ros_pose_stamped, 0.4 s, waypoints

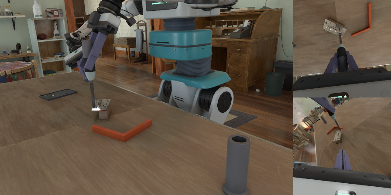R 443 -134 99, 16 82 -56, 73 -48 -49, 2. L 532 96 194, 52 0 -86, 0 100 0, 34. Base. Camera 829 835 323, -55 -78 -30, -81 59 -5
right_pose: {position: {x: 0.4435, y: -0.1338, z: 0.0987}, orientation: {x: -0.821, y: -0.323, z: -0.255, w: 0.397}}
right_gripper: {position: 0.0016}
left_pose: {position: {x: 0.5318, y: 0.0960, z: 0.1945}, orientation: {x: 0.002, y: 0.963, z: 0.001, w: 0.268}}
left_gripper: {position: 0.0342}
base: {forward: 0.0000, left: 0.0000, turn_left: 0.000}

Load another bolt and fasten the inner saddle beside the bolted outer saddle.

right_pose: {position: {x: 0.4303, y: -0.0630, z: 0.0986}, orientation: {x: -0.644, y: -0.463, z: -0.440, w: 0.421}}
right_gripper: {position: 0.0000}
left_pose: {position: {x: 0.5308, y: 0.0956, z: 0.1865}, orientation: {x: 0.002, y: 0.965, z: 0.000, w: 0.262}}
left_gripper: {position: 0.0000}
base: {forward: -0.0001, left: 0.0000, turn_left: 0.000}
